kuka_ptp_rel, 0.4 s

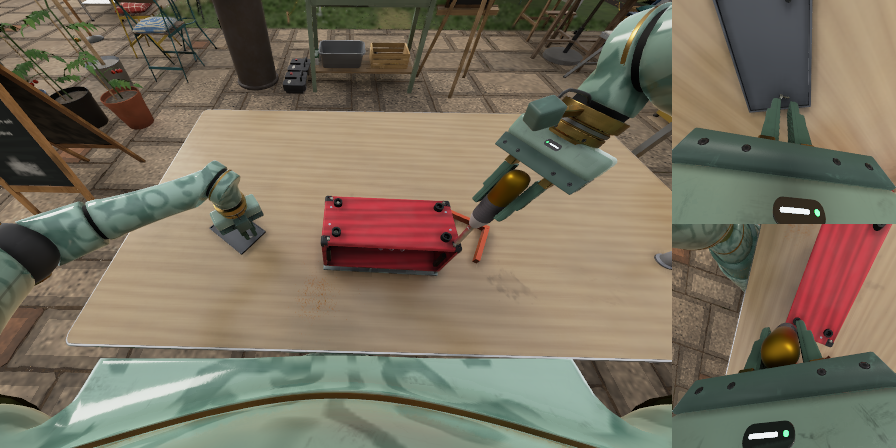R joints 82 67 -61 122 151 -119 -22, 364 -253 304, -17 30 -94, 87 49 0, 34. L joints 62 45 -78 95 -144 94 56, 468 248 33, 0 0 -100, 56 -83 0, 11. Torso joints 328. Base. Head 0 57. Camera 141 -1 590, 54 0 -84, 0 -100 0

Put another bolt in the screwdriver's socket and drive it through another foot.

R: PTP_REL {A1 2.26, A2 -0.17, A3 -0.16, A4 -0.56, A5 2.71, A6 -1.81, A7 1.55}
R: GRIP(23.8)
L: PTP_REL {A1 0.01, A2 -0.07, A3 -0.01, A4 -0.09, A5 0.00, A6 0.01, A7 -0.02}
